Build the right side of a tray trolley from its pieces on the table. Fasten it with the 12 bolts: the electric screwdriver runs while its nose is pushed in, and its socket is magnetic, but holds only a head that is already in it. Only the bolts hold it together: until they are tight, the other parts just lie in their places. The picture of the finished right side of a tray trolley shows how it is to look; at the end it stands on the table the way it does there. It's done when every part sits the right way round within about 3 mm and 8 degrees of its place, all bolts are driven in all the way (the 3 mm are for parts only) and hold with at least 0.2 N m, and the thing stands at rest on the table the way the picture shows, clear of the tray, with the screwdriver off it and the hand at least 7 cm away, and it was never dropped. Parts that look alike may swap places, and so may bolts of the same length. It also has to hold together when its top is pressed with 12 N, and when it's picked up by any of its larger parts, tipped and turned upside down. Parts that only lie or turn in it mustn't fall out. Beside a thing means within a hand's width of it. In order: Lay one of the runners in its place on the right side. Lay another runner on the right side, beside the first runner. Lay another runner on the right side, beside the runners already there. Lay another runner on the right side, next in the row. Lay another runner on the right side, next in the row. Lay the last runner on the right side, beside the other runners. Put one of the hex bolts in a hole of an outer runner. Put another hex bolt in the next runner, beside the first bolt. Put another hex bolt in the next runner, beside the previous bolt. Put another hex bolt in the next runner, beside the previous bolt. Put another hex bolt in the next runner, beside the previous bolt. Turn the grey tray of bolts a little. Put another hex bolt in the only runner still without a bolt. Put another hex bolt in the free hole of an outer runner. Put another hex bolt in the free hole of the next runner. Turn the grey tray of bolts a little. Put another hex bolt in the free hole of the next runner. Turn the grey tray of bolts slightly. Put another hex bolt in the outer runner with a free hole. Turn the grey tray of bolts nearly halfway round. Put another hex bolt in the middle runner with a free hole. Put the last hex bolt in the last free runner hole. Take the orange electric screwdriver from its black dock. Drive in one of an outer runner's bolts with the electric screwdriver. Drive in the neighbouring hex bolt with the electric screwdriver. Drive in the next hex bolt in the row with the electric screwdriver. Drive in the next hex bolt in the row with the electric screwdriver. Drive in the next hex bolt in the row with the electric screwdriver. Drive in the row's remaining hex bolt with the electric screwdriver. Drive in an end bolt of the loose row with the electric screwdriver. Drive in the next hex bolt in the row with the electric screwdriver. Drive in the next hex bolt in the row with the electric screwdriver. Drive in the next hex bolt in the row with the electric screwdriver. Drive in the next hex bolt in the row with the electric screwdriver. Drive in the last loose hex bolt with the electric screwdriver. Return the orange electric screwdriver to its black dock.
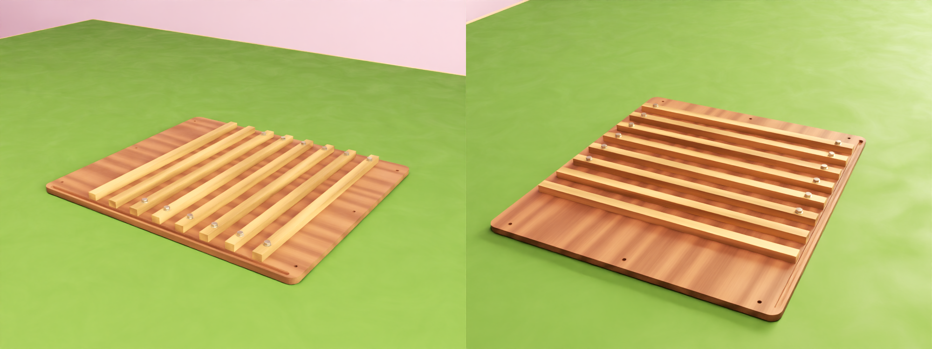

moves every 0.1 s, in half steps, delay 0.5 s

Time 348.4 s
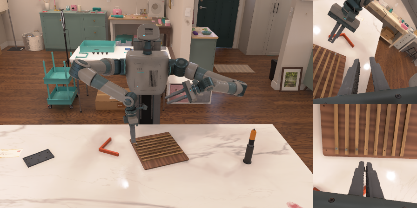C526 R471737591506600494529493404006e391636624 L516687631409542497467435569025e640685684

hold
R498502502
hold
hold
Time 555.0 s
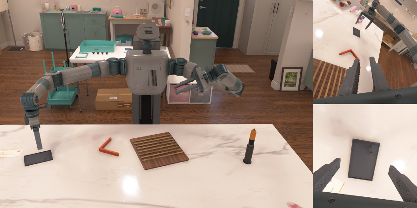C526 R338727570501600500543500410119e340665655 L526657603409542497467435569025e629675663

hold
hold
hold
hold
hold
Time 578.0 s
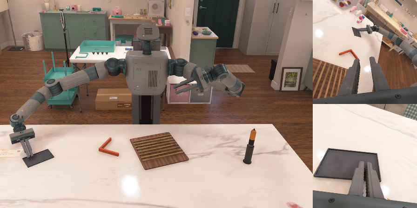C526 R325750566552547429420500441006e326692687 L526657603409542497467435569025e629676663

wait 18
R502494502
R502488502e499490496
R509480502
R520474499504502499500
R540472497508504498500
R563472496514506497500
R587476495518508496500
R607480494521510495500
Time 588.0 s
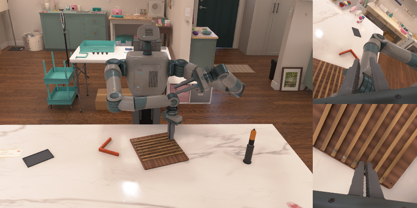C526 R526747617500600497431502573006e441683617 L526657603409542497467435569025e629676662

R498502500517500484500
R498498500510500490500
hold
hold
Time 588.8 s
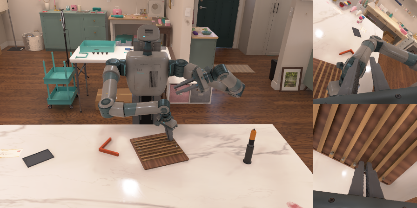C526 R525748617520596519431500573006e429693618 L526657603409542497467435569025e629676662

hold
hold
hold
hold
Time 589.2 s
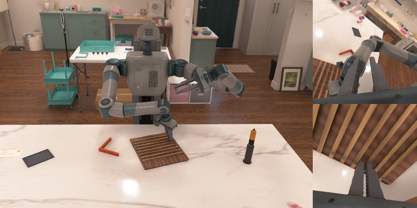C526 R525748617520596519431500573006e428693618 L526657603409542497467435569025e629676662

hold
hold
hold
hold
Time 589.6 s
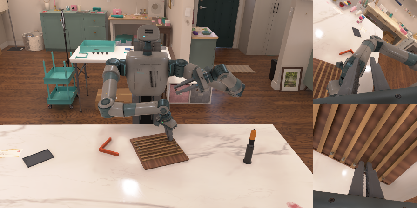C526 R525748617520596519432500573006e428693618 L526657603409542497467435569025e629676662

hold
hold
hold
hold
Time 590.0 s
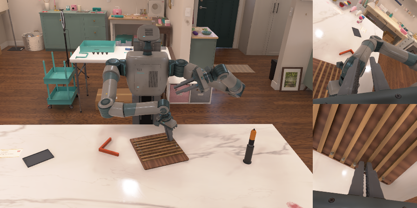C526 R525748617520596519431500573006e428693618 L526657603409542497467435569025e629676662

hold
hold
hold
hold
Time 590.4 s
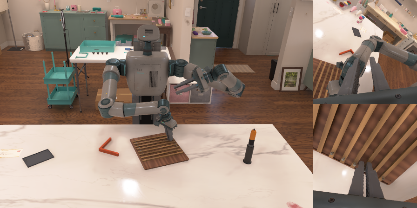C526 R525748617520596519431500573006e428693618 L526657603409542497467435569025e629676662

hold
hold
hold
hold
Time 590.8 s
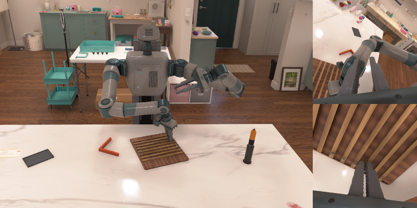C526 R525748617520596519431500573006e428693618 L526657603409542497467435569025e629676662

hold
hold
hold
hold
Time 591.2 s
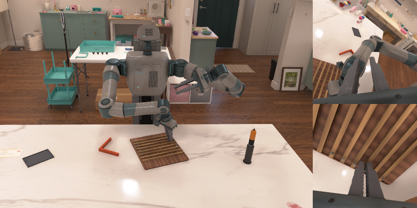C526 R525748617520596519431500573006e428693618 L526657603409542497467435569025e629676662

R498498502500500498514
R498498502500500498507
hold
hold
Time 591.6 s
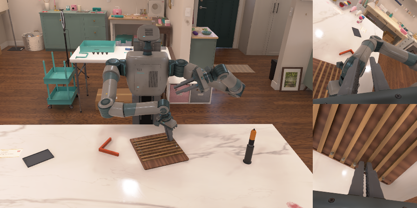C526 R525748617520596519431500573006e428693618 L526657603409542497467435569025e629676662

hold
R500494500
R498488500
R498474500
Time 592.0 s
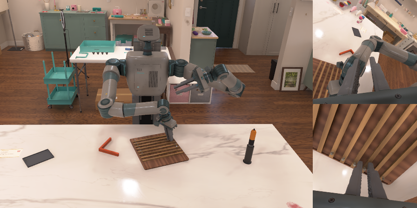C526 R525748617521596519432501573013e428694618 L526657603409542497467435569025e629676662

R498464502
R498458502
R498458502
R498462502
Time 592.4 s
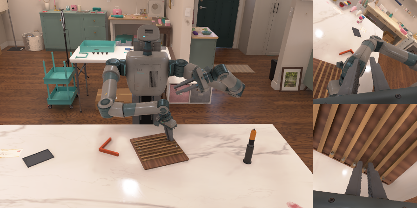C526 R525748617521596519432501573013e428694618 L526657603409542497467435569025e629676662

R498470502
hold
hold
hold
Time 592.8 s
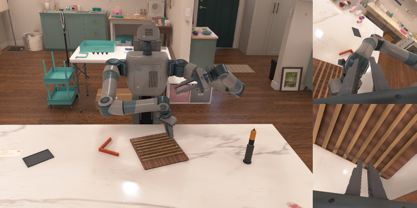C526 R525742617521596519432501573013e428691617 L526657603409542497467435569025e629676662

hold
hold
R498496502
hold
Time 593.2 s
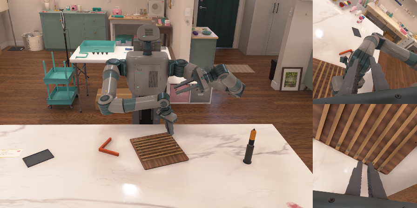C526 R525737617521596519431501573013e428687617 L526657603409542497467435569025e629676662

B504497505
B513492516
R496500499 B522487525
B523486525
B514491515
hold
R503492512498500500500
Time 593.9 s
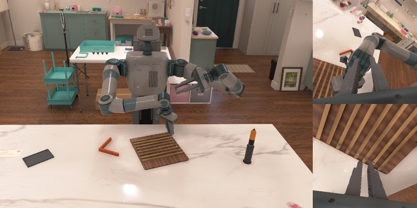C526 R526737617521596519431501572013e429687616 L527657603409542496467435568025e629676663

hold
R498500498
hold
hold
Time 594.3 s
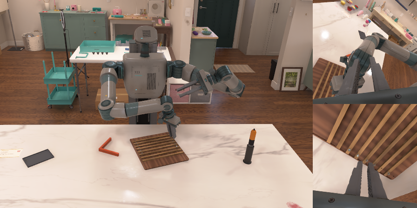C526 R528738610520596521427500568013e432687604 L530658596410542491463435566025e629676663

hold
hold
hold
hold
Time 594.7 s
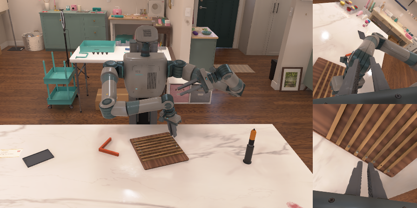C526 R529737611520596520427501568013e433687604 L531657598410542490463435566025e630676664

hold
hold
hold
hold
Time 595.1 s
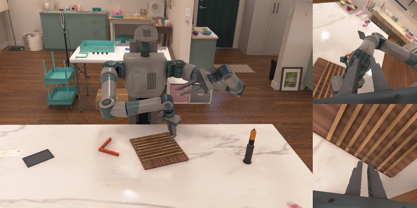C526 R529737611520596520427501568013e432687604 L531657598410542490463435566025e629676664

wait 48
R496498501500500500503
R485494499498498498500
R471492498495496497496
R451486493492492494500
R430484489488488491500
R406478484485484489500
R388476485483480488500
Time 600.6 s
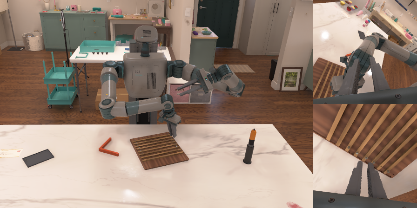C526 R529737611520596520427501568015e432687604 L531657598410542490463435566025e629676664

R379472482481478488500
R375472481479478488500
R374472479479478488500
R374474479479478490500
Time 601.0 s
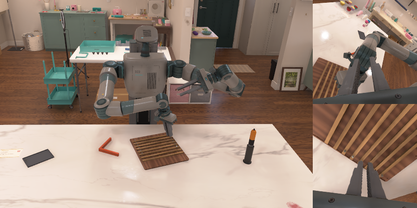C526 R521736610522596516424506565011e423687603 L531657598410542490463435566025e629676664

R374478479479478490500
R374480479477478491500
R372482478477478491500
R374484477475478491500
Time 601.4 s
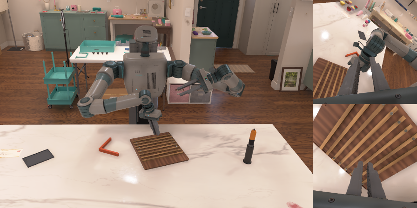C526 R501731606528596508417520553011e399686605 L531657598410542490463435566025e629676664

R374486479475478491500
R375488481476478493500
R373490482476480493500e387484606
R373494482474480494500
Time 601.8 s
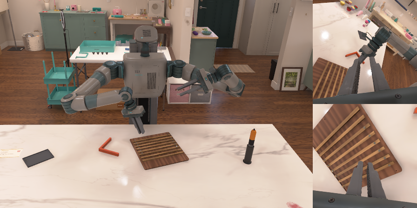C526 R478727602535594499413533537011e373685614 L531657598410542490463435566025e629676664

R374496479474480494500
R376496479472480496500
R376496477472480496500
R376498479473482498500e438468615
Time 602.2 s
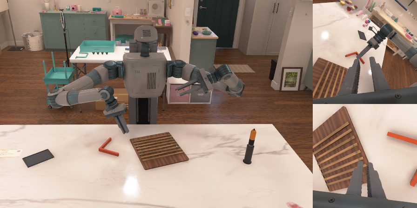C526 R455725597541591489411542519011e350684631 L531657598410542490463435566025e629676664

R376500479473482498500
R377502481471482498500
R376506479471482498500
R375506475469482499500
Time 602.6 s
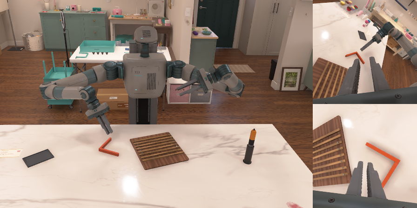C526 R432724593546586480412547500011e331681652 L531657598410542490463435566025e629677664

R377506475469484501500
R378508477469484501500
R376512479469484501500e491480549
R375514481470484503500
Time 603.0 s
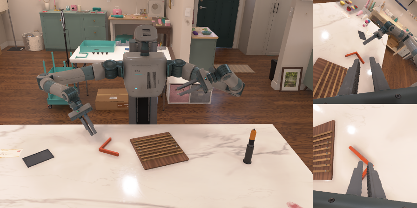C526 R409724589551581472414548481011e320675673 L531657598410542490463435566025e629676664

R375516481468486503500
R375514481468486503500
R375516481468486505500
R375518483468486505500
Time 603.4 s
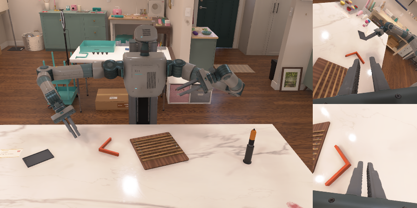C526 R386726584555575463417543464011e316668687 L531657598410542490463435566025e629676664

R375522483468488505500
R375524483468488505500
R375526483469490507500
R377526483469490507500
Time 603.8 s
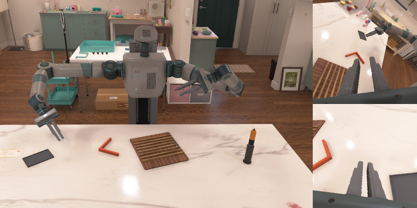C526 R363729580559567455421534448011e315665693 L531657598410542490463435566025e629676664

R386528485471492507500
R398530486475492506500e519556432
R420530490479494505500
R440526489485496505500
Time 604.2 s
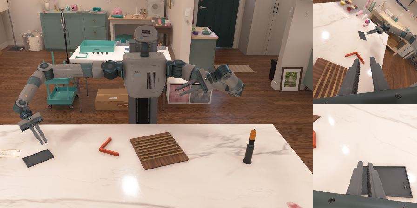C526 R340732576562558447426521437011e315667692 L531657598410542490463435566025e629676664

R466526493491498504500
R485522497
R498516500498500500500
R502510502
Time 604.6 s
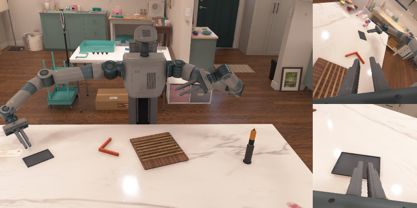C526 R318738573563550441429507430011e317676683 L531657598410542490462435566025e629676664

hold
hold
hold
hold
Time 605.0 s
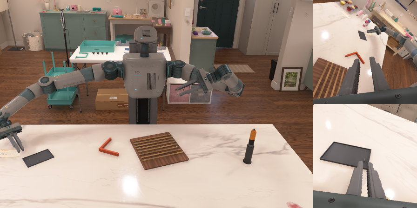C526 R310743572564547439431500428011e321684674 L531657597410542490463435566025e629677664

hold
hold
hold
hold
hold
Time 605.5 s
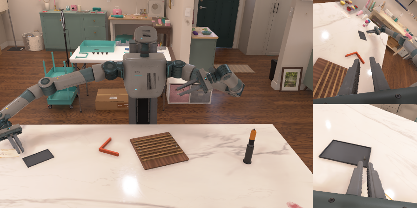C526 R310745572564547439431500428011e321685673 L531657598410542490463435566025e629677664

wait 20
R505498497
R514500491500498500500
R524500480
R537502471
R541504466498498500500
R541508464
R533508472
R523508483
R515506493500504502500
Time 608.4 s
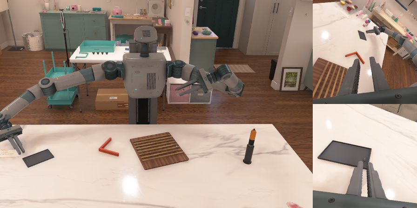C526 R312745570564547439431500428011e322685671 L531657598410542490463435566025e629677664

R510504500500508502500
R507500505500512500500
R505496505500516500500
R505496505500516500500
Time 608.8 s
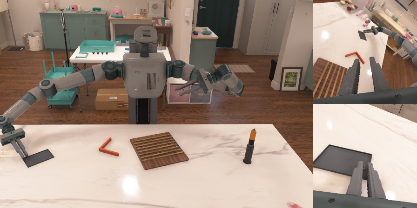C526 R319747563565546439432500427011e323687669 L531657598410542490463435566025e629677664

R505496505500516500500
R505496505500516500500
R505496505500516500500
R505496505500516500500
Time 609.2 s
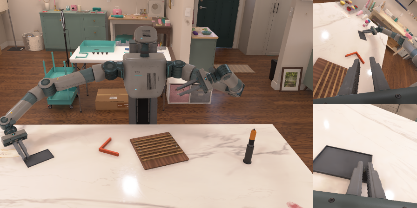C526 R321748562562547437429499430011e322685672 L531657598410542490463435566025e629677664

R505498505500516500500
R503498503500512500500
R503498503500508500500
R500498500
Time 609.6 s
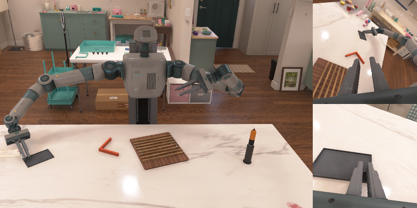C526 R321748562555547431422500437011e319681679 L531657598410542490463435566025e629677664

R500500498
R501504496
R502504498
hold
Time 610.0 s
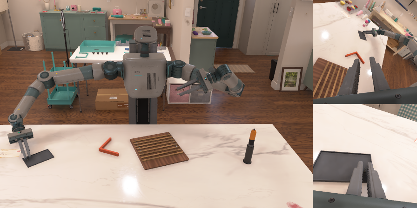C526 R322748563548547426416500445011e317677684 L531657598410542490463435566025e629677664

hold
R502498502
R502498502498500500489
hold
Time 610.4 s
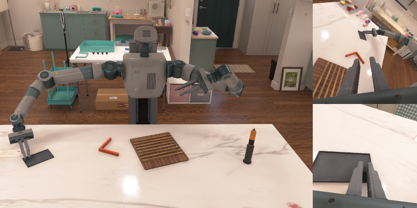C526 R322749562547547425415500447011e317678684 L531657598410542490463435566025e629677664

hold
hold
hold
hold
hold
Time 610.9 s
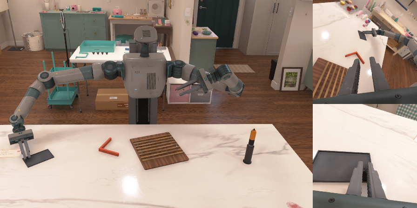C526 R322750562547547425415499447011e317678683 L531657598410542490463435566025e629677664

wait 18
R500496502
R502490502
R506484501500498502500
R516476500497496507500
R531472501495492515500
R556470502494484526500
R580472502491478535500
R603478501488470546500
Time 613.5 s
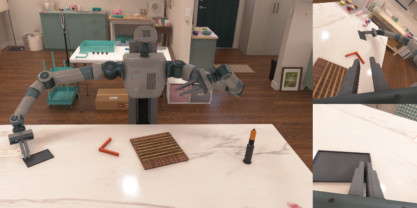C526 R322749562547547425415499447006e317678683 L531657598410542490463435566025e629677664

R615482499485466553500
R616486498485464553500
R610486498486466548500
R607488502488464546500
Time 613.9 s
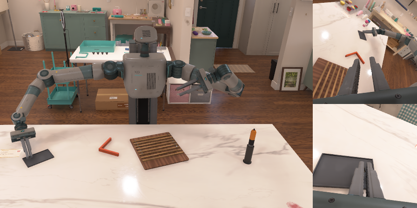C526 R327745562546549426419491443006e316675686 L531657598410542490463435566025e629677664

R608490506488462548500
R611492512487460550500
R618490514487456552500
R625488517488452554500
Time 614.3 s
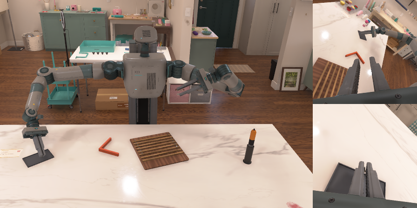C526 R346743562544557431438464430006e316672688 L531657598410542490463435566025e629677664

R629488516488450554500e519520438
R627490516488448554500
R626490523489446552500
R627492526491446551500
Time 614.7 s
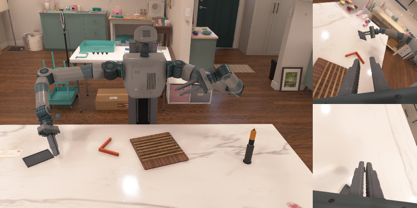C526 R366741562541565436470444423006e317673684 L531657598410542490463435566025e629677663

R627492528491444549500
R628494530492442547500
R626494533494440546500
R625496535494440545500e573514389
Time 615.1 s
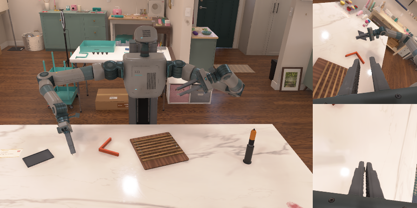C526 R389740565536573442515435426006e320677675 L531657598410542490463435566025e629676664

R623496538496438544500
R620496540497436542500
R621498544499436541500
R621498546499436539500
